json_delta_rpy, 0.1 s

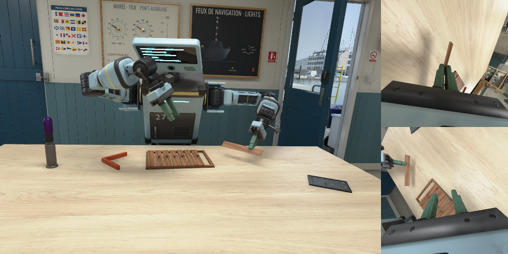R 565 -13 1016, 0 52 -85, 84 -47 -29, 34. L 417 371 835, 49 -48 -73, 52 -52 68, 4. Base. Camera 1498 -50 1194, -97 11 -23, 10 99 4

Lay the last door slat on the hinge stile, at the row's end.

{"right": {"position": {"x": -3.0, "y": 1.6, "z": -4.2}, "rotation": {"roll": -4.3, "pitch": -6.0, "yaw": 0.0}}, "left": {"position": {"x": 3.3, "y": -9.0, "z": 12.1}, "rotation": {"roll": -1.3, "pitch": 1.5, "yaw": 1.0}, "grip": 0.00}}
